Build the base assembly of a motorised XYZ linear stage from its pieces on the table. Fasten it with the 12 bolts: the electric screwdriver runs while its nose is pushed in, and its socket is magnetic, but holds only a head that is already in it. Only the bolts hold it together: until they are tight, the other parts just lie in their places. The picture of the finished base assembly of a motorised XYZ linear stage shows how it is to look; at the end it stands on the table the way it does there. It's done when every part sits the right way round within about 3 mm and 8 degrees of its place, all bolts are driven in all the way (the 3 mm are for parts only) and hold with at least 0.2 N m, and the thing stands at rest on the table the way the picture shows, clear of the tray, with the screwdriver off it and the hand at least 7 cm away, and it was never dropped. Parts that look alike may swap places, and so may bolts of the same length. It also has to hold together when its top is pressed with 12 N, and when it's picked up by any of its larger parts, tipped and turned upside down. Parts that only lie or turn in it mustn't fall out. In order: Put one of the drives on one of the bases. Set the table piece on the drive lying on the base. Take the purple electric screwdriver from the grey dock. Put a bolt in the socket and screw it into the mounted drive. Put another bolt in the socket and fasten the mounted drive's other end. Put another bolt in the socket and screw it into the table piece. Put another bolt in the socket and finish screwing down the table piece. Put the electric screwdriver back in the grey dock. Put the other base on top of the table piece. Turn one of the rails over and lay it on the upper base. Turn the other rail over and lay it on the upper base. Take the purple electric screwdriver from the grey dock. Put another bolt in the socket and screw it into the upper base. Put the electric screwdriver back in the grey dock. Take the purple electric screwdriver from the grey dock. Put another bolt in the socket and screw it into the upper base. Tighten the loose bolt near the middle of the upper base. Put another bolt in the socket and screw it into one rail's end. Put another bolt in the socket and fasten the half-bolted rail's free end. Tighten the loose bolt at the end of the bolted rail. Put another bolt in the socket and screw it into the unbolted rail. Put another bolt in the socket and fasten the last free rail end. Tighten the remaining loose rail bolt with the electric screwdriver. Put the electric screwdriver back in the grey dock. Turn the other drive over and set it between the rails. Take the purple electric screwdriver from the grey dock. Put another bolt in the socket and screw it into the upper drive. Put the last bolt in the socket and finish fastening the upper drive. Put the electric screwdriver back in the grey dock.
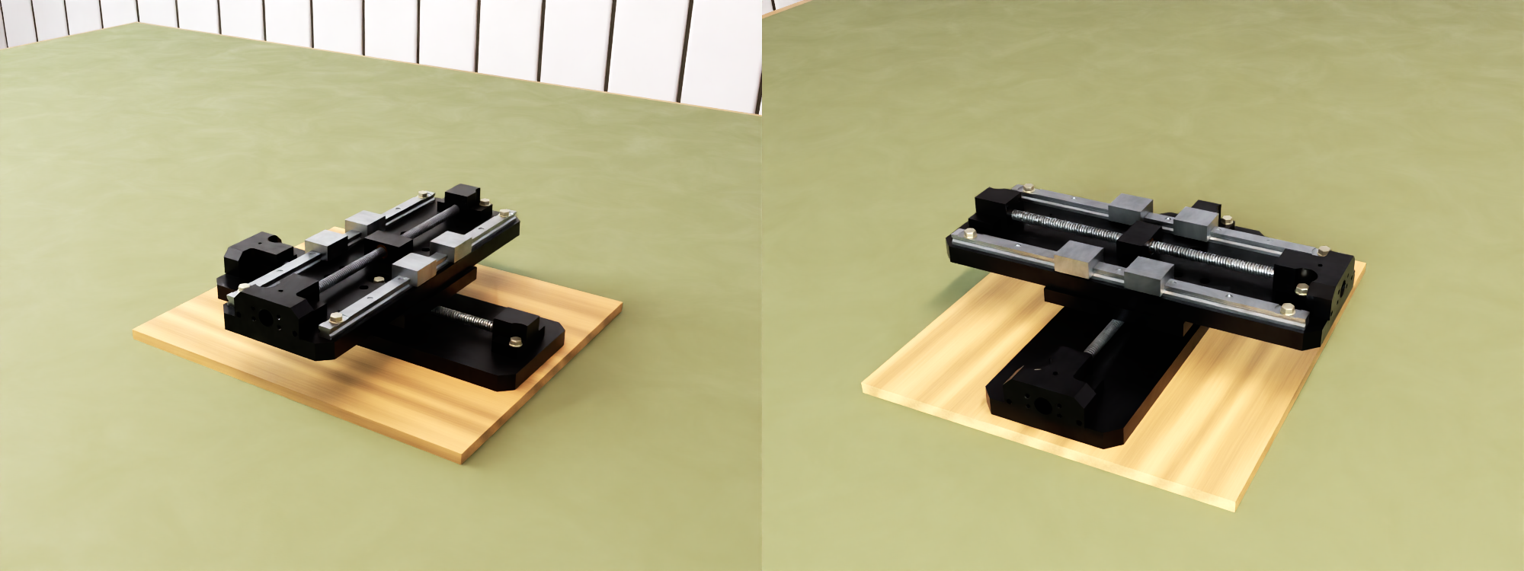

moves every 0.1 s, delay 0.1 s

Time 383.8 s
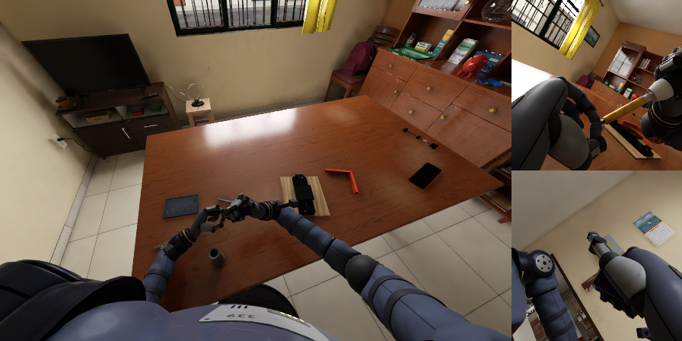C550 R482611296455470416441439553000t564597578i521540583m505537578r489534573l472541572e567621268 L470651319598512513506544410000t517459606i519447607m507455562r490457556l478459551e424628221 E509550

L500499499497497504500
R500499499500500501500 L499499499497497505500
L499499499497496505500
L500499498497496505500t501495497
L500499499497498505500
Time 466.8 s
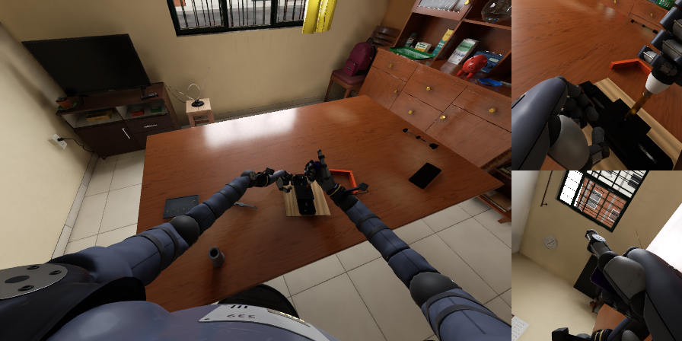C550 R542622357404473506510488599000t568596577i521536578m505533571r489530566l472539572e598614258 L540661360575557467459500409003t517466606i518440608m506457574r490459566l479461560e447618292 E509550

R500505501
R500505501
R499506501
hold
R500505500
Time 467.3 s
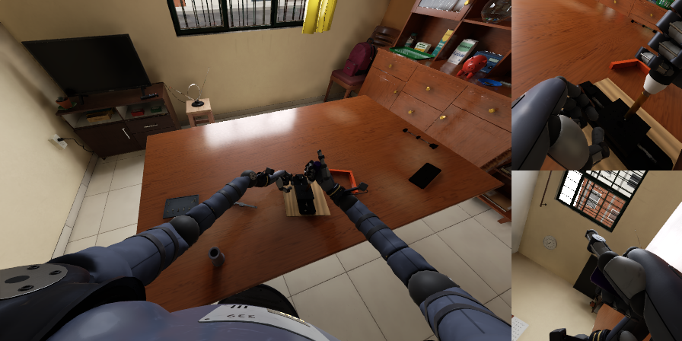C550 R543623358404473507510488599000t568596577i521536578m505533571r489530566l472539571e597614259 L540661361575557467459500409003t517466606i518440608m506457574r490459566l479461560e447618292 E509550

R500505499
hold
hold
hold
hold
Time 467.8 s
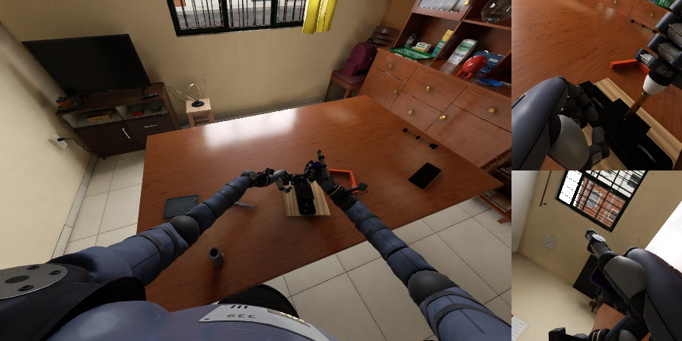C550 R543623358404473507510488599000t568596577i521536578m505533571r489530566l472539572e597614259 L540661361575557467459500409003t517466606i518440608m506457574r490459566l479461560e447618293 E509550

hold
Rm500502494
hold
hold
hold
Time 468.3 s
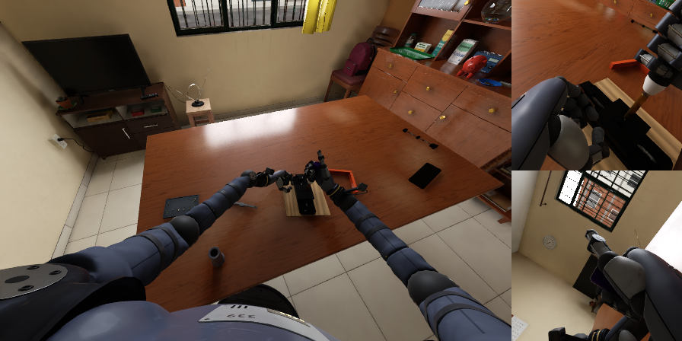C550 R543623358404473507510488599000t568596577i521536578m505533571r489530566l472539571e597614259 L540661361575557467459500409003t517466606i518440608m506457574r490459566l479461560e447618292 E509550

hold
hold
hold
R499505500
hold
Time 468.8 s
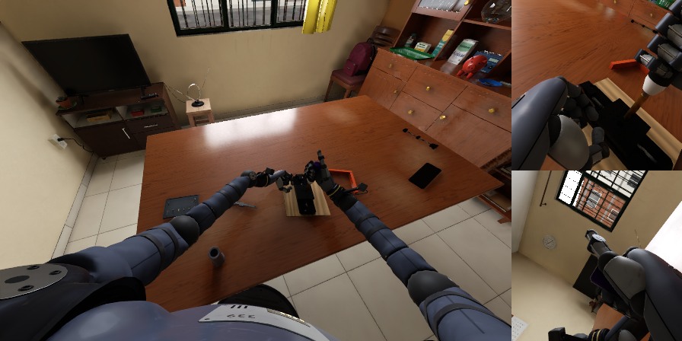C550 R543623358404473507510488599000t568596577i521536578m505533571r489530566l472539571e597614259 L540661361575557467459500409003t517466606i518440608m506457574r490459566l479461560e447618292 E509550

hold
hold
hold
R500504499
hold
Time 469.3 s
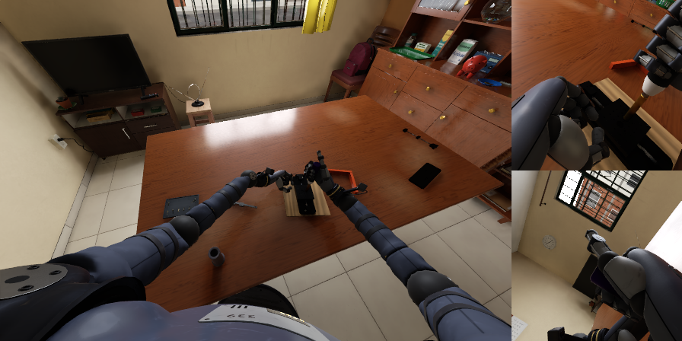C550 R543624358404473507510488599000t568596577i521536578m505533571r489530566l472539571e597615259 L540661361575557467459500409003t517466606i518440608m506457574r490459566l479461560e447618292 E509550

hold
R499505500
hold
hold
hold
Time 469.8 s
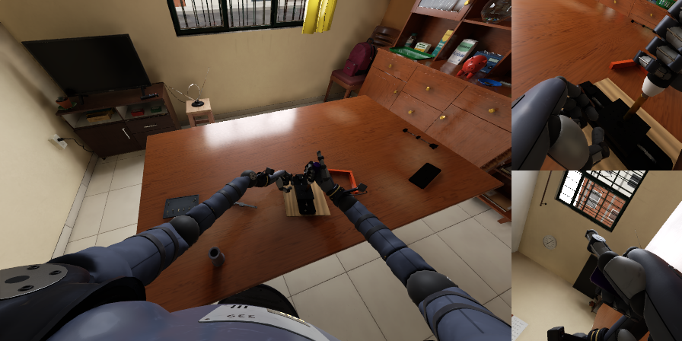C550 R543624358404473507510488599000t568596577i521536578m505533571r489530566l472539571e597615259 L540661361575557467459500409003t518466606i518440608m506457574r490459566l479461560e447618293 E509550

hold
R500504500
hold
hold
hold
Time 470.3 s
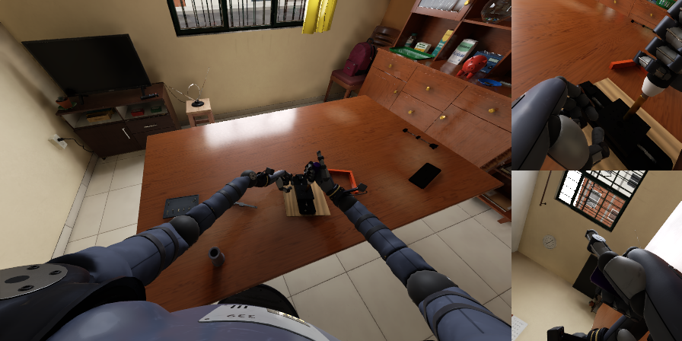C550 R543624358404473507510488599000t568596577i521536578m505533571r489530566l472539571e597615259 L540661361575557467459500409003t517466606i518440608m506457574r490459566l479461560e447618292 E509550

hold
hold
R499505500
hold
hold
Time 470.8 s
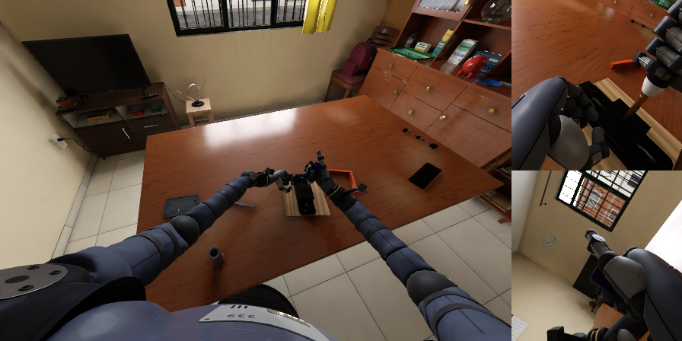C550 R543624358404473507510488599000t568596577i521536578m505533571r489530566l472539571e597615259 L540661361575557467459500409003t517466606i518440608m506457574r490459566l479461560e447618292 E509550

R500504500
hold
Ri500500494m500502494r499502495l500500497
hold
R500505500499500502500
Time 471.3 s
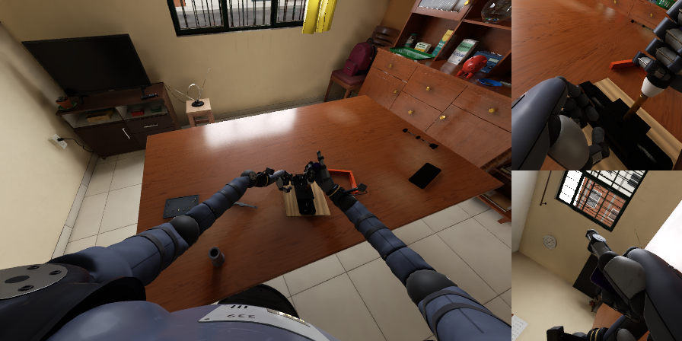C550 R543624358404473506510488599000t567596576i521535578m505532570r489530565l472539571e597615259 L540661361575557467459500409003t517466606i518440608m506457574r490459566l479461560e447618292 E509550

hold
Rr500502495
hold
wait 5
R500503499
R501501499
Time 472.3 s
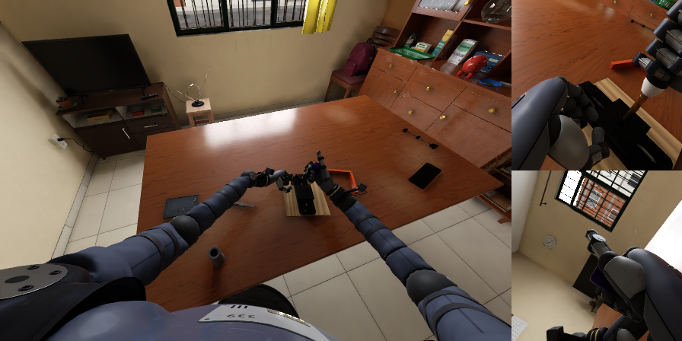C550 R543624358404473506510488599000t567596577i521535577m505532570r489530565l473539571e597615259 L540661361575557467459500409003t517466606i518440608m506457574r490459566l479461560e447618293 E509550

R502500500
R502500500
hold
hold
hold
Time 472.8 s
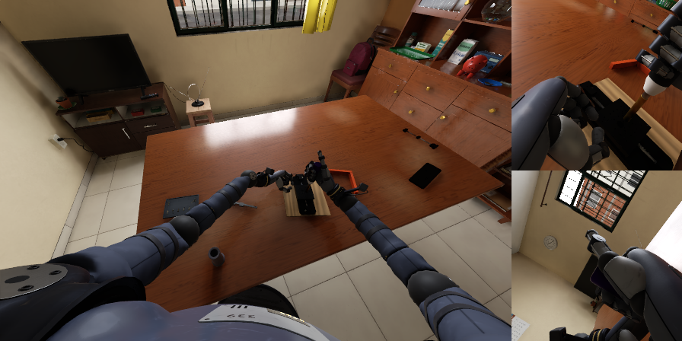C550 R543623358404472506510488599000t567596577i521535577m505532570r489530565l473539571e597614258 L540661360575557467459500409003t517466606i518440608m506457574r490459566l479461560e447618292 E509550

R500502500
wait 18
R500501501498500501500
R500500504497500501500
R499500504498500500500
R498500501500500499500
R498499498501500499500r500502495
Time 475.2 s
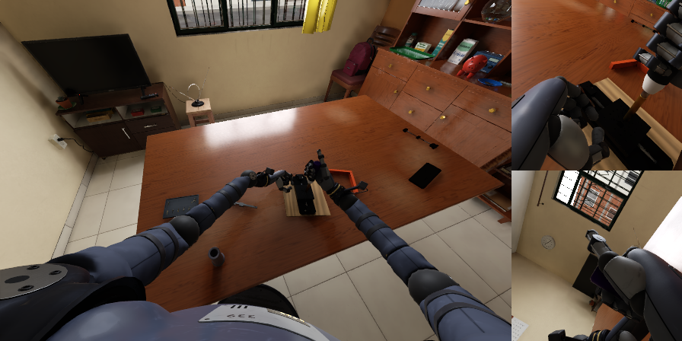C550 R543623359404472507510490599000t567596577i521535577m505532570r489529564l473539571e598614259 L540661360575557467459500409003t517466606i518440608m506457574r490459566l479461560e447618292 E509550

R499498496502500500500
R501498496503500501500
R503496497502500503500m500502494
R503496499
R501495502499500501500
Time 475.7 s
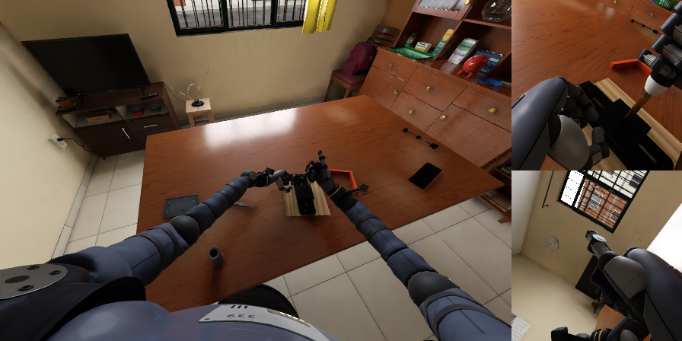C550 R543623357405471506510488599000t567596577i521535577m505532569r489529564l473539571e597615258 L540661360575557467459500409003t517466606i518440608m506457574r490459566l479461560e446618292 E509550

R499496502498500500500
Rr500502495
hold
hold
R500499500500500499500
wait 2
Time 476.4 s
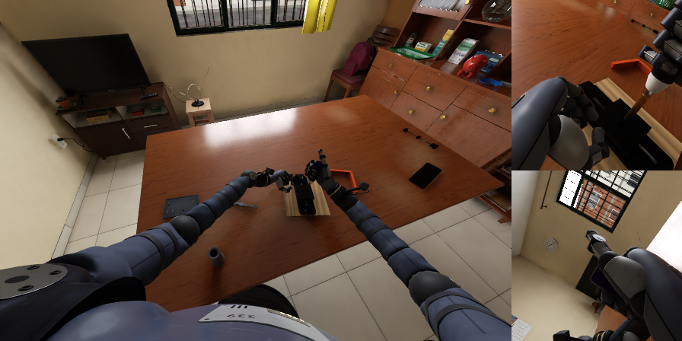C550 R543622358405470507510489599000t567596577i521535577m505532569r489529564l473539571e598614258 L539661360575557467459500409003t517466606i518440608m506457574r490459566l479461560e446618292 E509550

hold
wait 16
R499497500500500499500
R499493500
R499489500m500502494
R499486500500500499500
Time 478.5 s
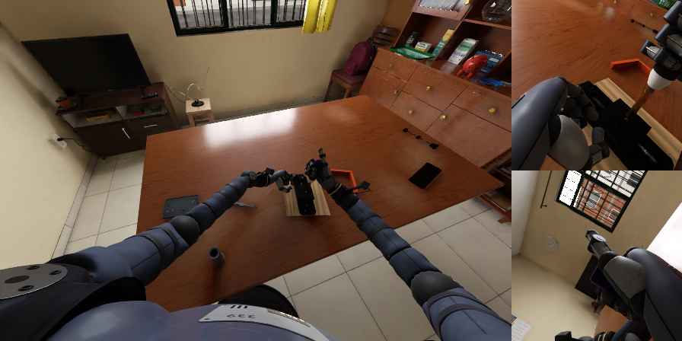C550 R543620358404471506510489599000t567596577i521535577m505532569r489529564l473539571e598614258 L540661360575557467459500409003t517466606i518440608m506457574r490459566l479461560e446618292 E509550

R500482499
R500481499
R500484499
R499488499
R500494500
